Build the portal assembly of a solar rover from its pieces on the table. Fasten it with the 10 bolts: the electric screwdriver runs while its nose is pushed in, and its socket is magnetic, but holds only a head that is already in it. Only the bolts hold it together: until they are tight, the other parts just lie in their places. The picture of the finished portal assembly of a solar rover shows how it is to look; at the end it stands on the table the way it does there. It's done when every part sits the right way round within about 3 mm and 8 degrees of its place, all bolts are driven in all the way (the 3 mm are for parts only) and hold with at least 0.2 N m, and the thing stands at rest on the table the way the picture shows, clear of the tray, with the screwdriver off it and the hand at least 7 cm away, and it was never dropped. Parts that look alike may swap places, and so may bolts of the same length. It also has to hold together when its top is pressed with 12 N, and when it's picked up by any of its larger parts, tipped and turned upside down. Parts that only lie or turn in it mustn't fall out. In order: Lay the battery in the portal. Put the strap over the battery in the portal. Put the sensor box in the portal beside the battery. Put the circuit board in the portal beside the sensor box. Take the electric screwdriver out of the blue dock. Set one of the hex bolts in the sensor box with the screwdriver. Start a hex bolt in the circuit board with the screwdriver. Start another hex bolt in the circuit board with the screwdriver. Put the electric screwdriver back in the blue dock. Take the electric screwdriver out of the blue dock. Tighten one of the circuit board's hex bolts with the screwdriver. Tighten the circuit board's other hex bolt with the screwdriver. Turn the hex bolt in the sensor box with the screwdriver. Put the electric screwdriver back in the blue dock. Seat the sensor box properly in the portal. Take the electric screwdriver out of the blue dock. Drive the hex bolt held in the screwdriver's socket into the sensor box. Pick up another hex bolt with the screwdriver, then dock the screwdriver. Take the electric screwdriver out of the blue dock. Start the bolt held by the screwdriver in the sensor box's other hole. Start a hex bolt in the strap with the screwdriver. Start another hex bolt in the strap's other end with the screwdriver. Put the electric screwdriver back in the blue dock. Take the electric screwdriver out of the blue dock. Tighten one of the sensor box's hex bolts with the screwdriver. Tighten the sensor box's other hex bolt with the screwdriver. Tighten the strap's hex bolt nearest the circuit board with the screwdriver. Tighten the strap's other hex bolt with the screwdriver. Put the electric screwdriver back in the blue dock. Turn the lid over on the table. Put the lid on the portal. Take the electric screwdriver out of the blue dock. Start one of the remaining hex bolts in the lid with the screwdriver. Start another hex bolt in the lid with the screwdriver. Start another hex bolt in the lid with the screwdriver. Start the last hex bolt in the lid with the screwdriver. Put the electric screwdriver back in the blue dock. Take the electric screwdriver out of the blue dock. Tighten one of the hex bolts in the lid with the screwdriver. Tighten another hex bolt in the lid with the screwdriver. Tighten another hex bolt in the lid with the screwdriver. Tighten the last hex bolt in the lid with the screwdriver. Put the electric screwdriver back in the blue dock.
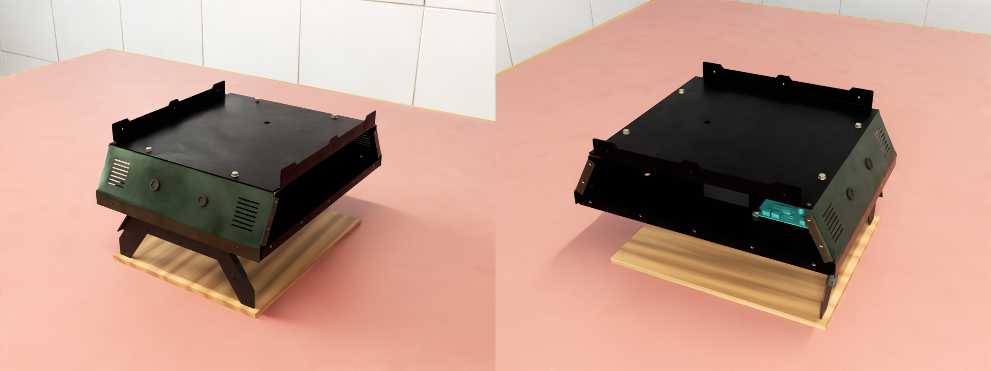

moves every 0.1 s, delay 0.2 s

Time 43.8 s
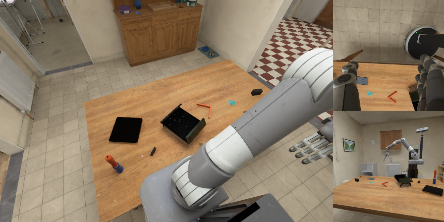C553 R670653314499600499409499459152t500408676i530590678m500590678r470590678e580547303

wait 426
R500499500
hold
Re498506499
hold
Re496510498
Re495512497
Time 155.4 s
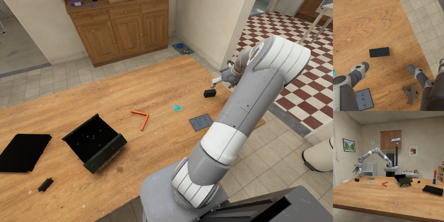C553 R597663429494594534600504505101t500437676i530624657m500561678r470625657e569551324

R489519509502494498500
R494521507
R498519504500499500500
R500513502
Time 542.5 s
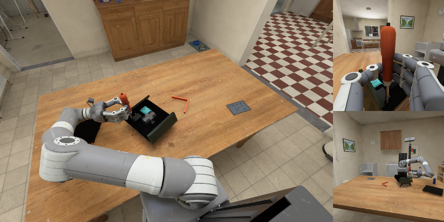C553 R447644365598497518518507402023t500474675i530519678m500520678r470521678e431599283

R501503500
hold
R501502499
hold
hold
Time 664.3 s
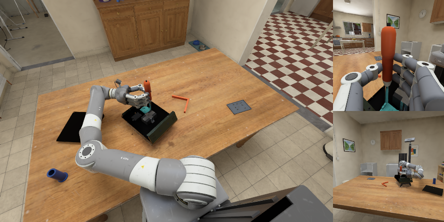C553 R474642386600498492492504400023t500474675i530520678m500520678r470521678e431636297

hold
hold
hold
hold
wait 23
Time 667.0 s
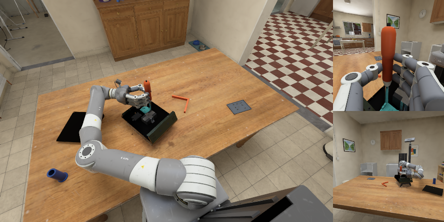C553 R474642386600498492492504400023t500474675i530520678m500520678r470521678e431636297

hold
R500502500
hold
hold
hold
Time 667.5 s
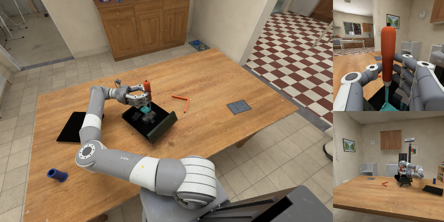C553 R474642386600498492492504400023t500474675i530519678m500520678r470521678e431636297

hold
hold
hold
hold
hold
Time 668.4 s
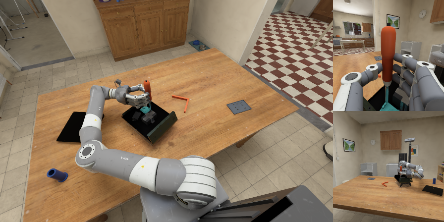C553 R474642386600498492492504400023t500474675i530519678m500520678r470521678e431636297

hold
hold
R501502500
hold
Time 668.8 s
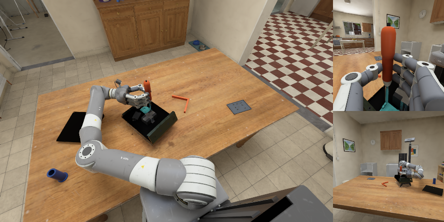C553 R474642386600498492492504400023t500474675i530519678m500520678r470521678e431636297

hold
hold
hold
hold
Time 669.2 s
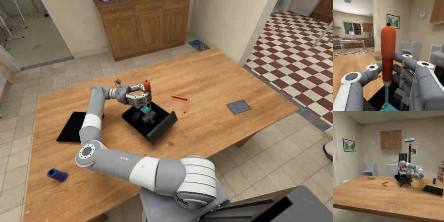C553 R474642386600498492492504400023t500474675i530519678m500520678r470521678e431636297

hold
hold
hold
hold
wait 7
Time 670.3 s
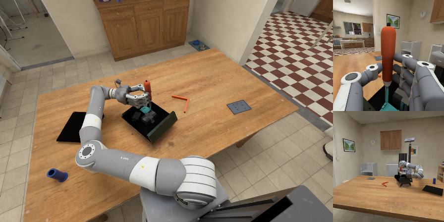C553 R474642386600498492492504400023t500474675i530519678m500520678r470521678e431636297

hold
hold
hold
hold
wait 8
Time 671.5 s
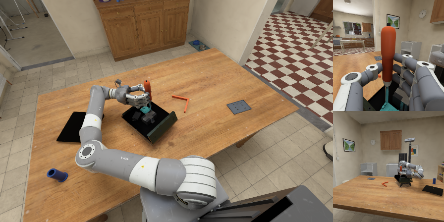C553 R474642386600498492492504400023t500474675i530519678m500520678r470521678e431636297

hold
R501503500
hold
hold
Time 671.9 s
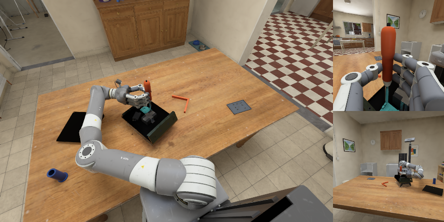C553 R474642386600498492492504400023t500474675i530519678m500520678r470521678e431636297

hold
hold
hold
hold
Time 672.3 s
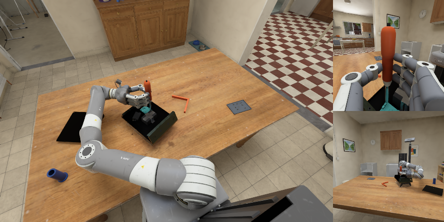C553 R474642386600498492492504400023t500474675i530519678m500520678r470521678e431636297

hold
hold
hold
hold
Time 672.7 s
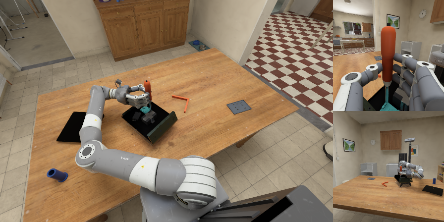C553 R474642386600498492492504400023t500474675i530519678m500520678r470521678e431636297

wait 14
R500503500
hold
hold
hold
hold
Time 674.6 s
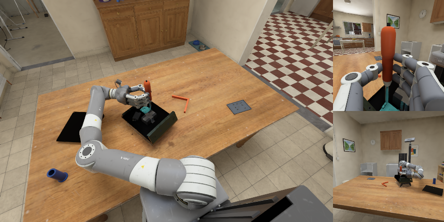C553 R474642386600498492492504400023t500474675i530519678m500520678r470521678e432636297

hold
hold
hold
hold
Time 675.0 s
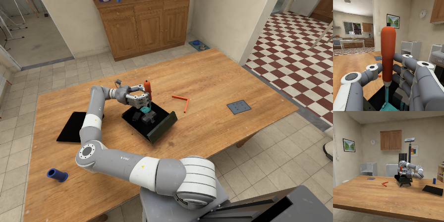C553 R474642386600498492492504400023t500474675i530519678m500520678r470521678e432636297

hold
hold
hold
hold
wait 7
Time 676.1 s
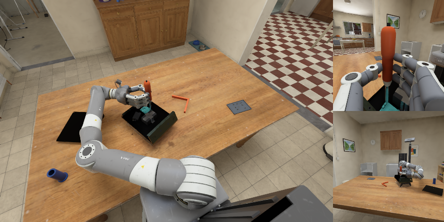C553 R474642386600498492492504400023t500474675i530519678m500520678r470521678e432636297

hold
hold
hold
hold
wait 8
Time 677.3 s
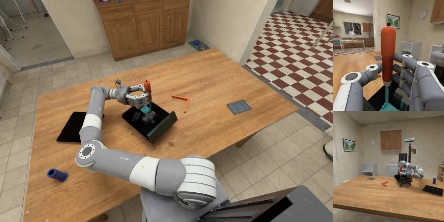C553 R474642386600498492492504400023t500474675i530519678m500520678r470521678e432636297

hold
hold
hold
hold
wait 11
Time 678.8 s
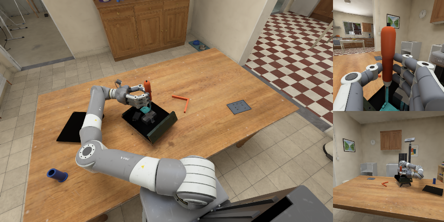C553 R474642386600498492492504400023t500474675i530519678m500520678r470521678e432636297

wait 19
Ri500488495
R500500500
R500497500
R500493500i500488496
R500489500r500488495
R501487499
R501489500
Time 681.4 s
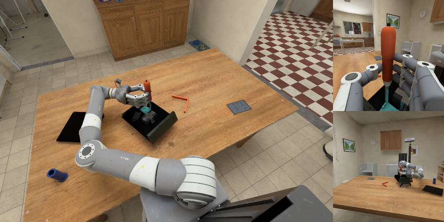C553 R474641386600498492492504400023t500474675i530519678m500520678r470521678e431635297

R500493500r500488496
R500497500
hold
hold
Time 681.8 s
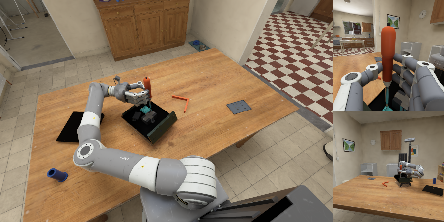C553 R474637386600498492492504400023t500474675i530520678m500520678r470521677e431633297

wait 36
R500498500
R500491500
R500483500
R501476500
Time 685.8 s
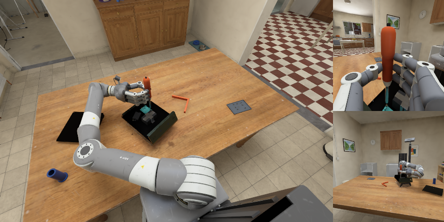C553 R474636386600498492492504400023t500474675i530520678m500520678r470521677e431633297

R502471500
R502474499
R501482499
R500491499
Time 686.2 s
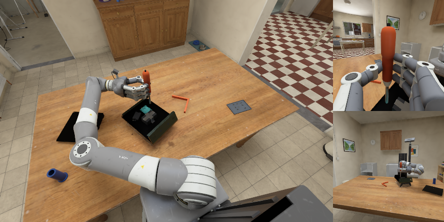C553 R475625386600498491492504400023t500474675i530520678m500520678r470521677e431628296

R500497500
hold
hold
hold
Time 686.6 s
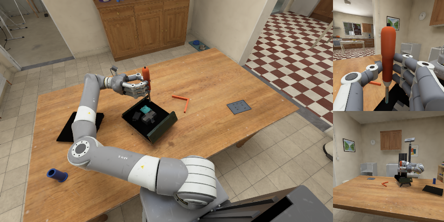C553 R475622386600498492492504400023t500474675i530520678m500520678r470521677e430626296

Re500495500
Re499482500
Re500471500
Re501469502
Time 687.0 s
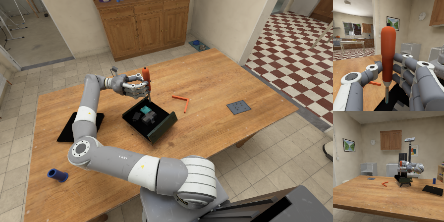C553 R475623386600498491492504400023t500474675i530520678m500520678r470521677e430627296

Re503467504
Re505470505
Re506469507
Rt500523491e507470508
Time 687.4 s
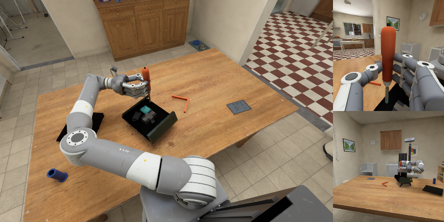C553 R475622386600498492492504400023t500474675i530520678m500520678r470521677e431612297

Re508472509
Re510474510
Re511475511
Re511476512
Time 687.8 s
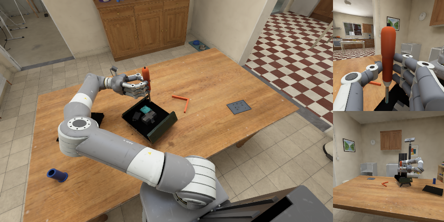C553 R475622386600498492492504400023t500474675i530520678m500520678r470521677e435596301

Re512478513
Re512480513
Re512482513
Re513484514
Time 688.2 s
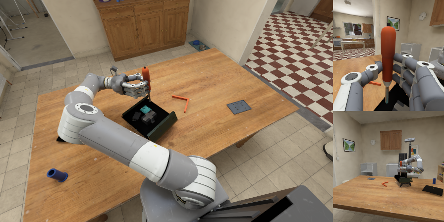C553 R474622386600498492492504400023t500474675i530520678m500520678r470521677e439588305

Re513486514
Re513487513
Re512489513
Re512491512
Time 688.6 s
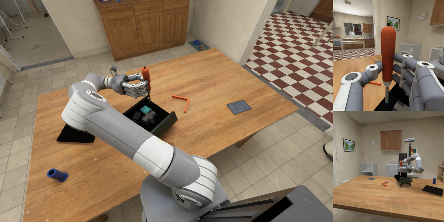C553 R474622386600498492492504400023t500474675i530520678m500520678r470521677e445581311

Re509493509
hold
hold
hold
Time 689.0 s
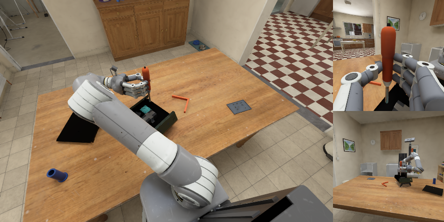C553 R475622386600498492492504400023t500474675i530520678m500520678r470521677e449577316

R500499500
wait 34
Rr500489496
hold
hold
hold
hold
hold
hold
hold
hold
hold
hold
hold
hold
hold
hold
hold
hold
hold
hold
hold
hold
hold
hold
R501499500499500500500
R504498501497500501500
R508497502494501502500
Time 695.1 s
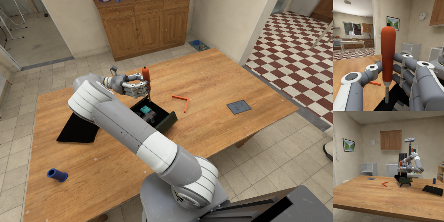C553 R475622386600498492492504400023t500474675i530520678m500520678r470521677e450577316

R513497503490502504500e505493501
R517497504487502505500
R518495505485502505500
R519494506484502506500
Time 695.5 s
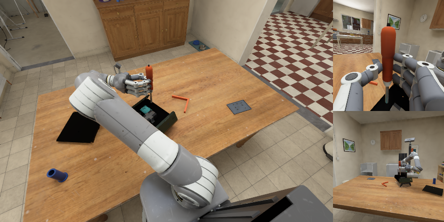C553 R480621387599502489490488401023t500474675i530520678m500520678r470521677e452574317

R520495506484503507500
R520495506484502506500
R521495506483502506500
R521495506483502506500
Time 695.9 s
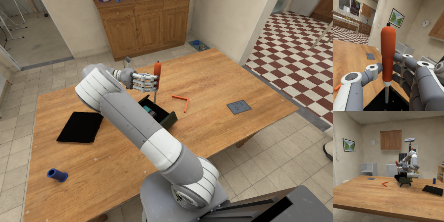C553 R487619389599508485488466407023t500474675i530520678m500520678r470521677e456570320

R522495506484503506500
R522495506484502506500
R521496507483502506500
R520496507483502506500
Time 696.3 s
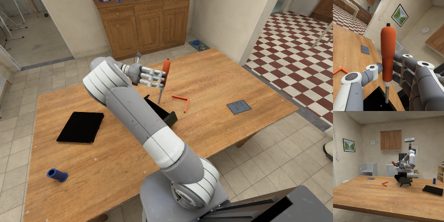C553 R497618392597512479489442419023t500474675i530519678m500520678r470521677e462567323

R520496507484502506500
R520496506484502507500
R520499504485501508500
R519502502486501509500
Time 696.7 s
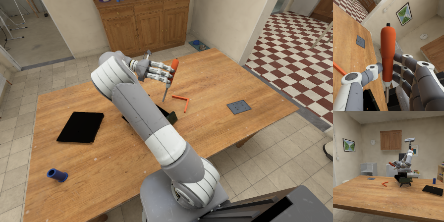C553 R506616395595515472494422438023t500474675i530519678m500520678r470521677e466566327

R519506501486500510500
R519509500486500512500
R518510499487500512500
R518510499487500512500e520492508
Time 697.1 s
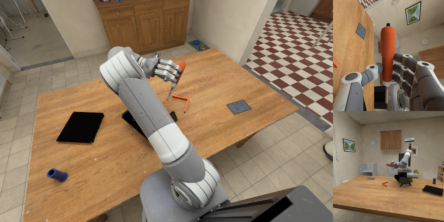C553 R515618396592522467506410457023t500474675i530519678m500520678r470521677e471564331

R518510499487500512500
R518510500487500512500
R518509499487500513500
R518509500487500513500
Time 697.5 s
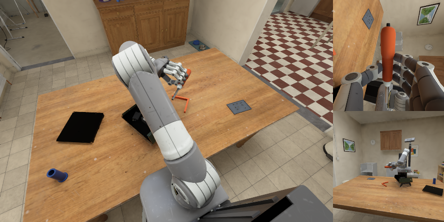C553 R523623395587531461523405477023t500474675i530519678m500520678r470521677e479561334

R519509500487499512500
R518510500487499512500
R518511500487500512500
R517511500488500513500
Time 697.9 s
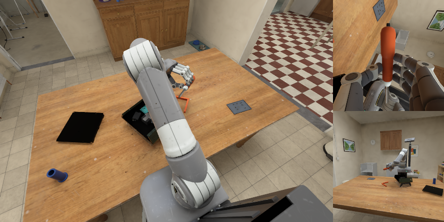C553 R532629395579539453544410500023t500474675i530519678m500520678r470521677e487560339

R515511499490499514500
R513509497491498515500
R512509496492497516500
R511511496494497516500
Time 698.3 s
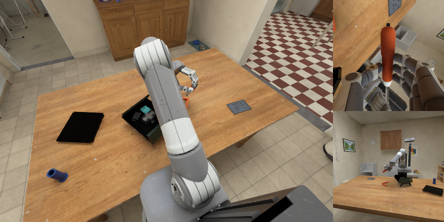C553 R538633395572545447559420513023t500474675i530519678m500520678r470521677e492561342

R511511496494497516500
R512511496494497517500
R512512496494497517500
R512512496494497517500
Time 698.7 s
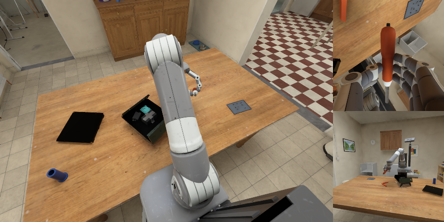C553 R543639393562555445576440525023t500474675i530519678m500520678r470521677e500558343

R511512496494497517500e523498504
R511512497494497516500
R512512497494497516500
R511512497495497517500
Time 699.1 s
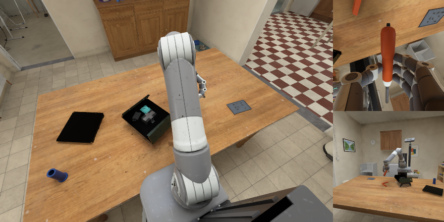C553 R548645392549564441587464534023t500474675i530519678m500520678r470521677e509557344

R511510498497496517500
R511507500499496517500
R508506501501495517500
R507506502503495517500
